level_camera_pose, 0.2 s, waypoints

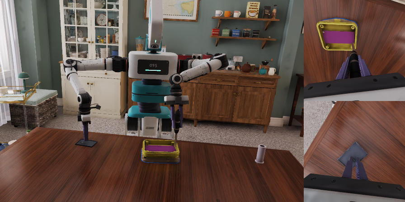R -380 678 1388, 0 100 0, 38 0 -92, 13. L 164 515 1258, 7 94 -33, 98 0 21, 30. Base. Camera 718, 1 29 96, 100 -4 0
R405669597500600500538500408013 L541629564507594467598500521030 B500500500

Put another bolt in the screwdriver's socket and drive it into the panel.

R405670597501600500538500407013 L541629565508594467598499522000
